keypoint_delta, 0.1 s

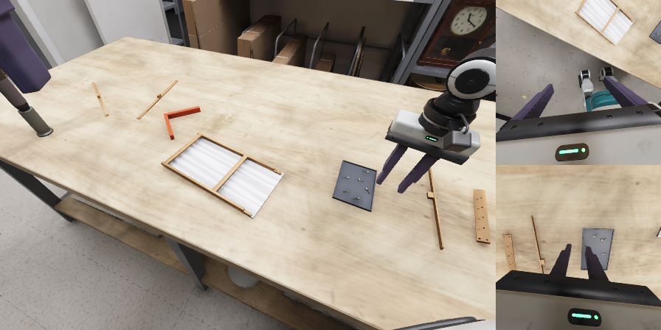R 338 409 315, -1 100 0, -84 0 54, 35. L -224 69 142, 0 100 0, 99 0 17, 128. Base. Camera 485, 0 74 67, 100 0 0

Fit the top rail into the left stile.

R545499491506500498498500502 L500500500500500500500500500 B500500500
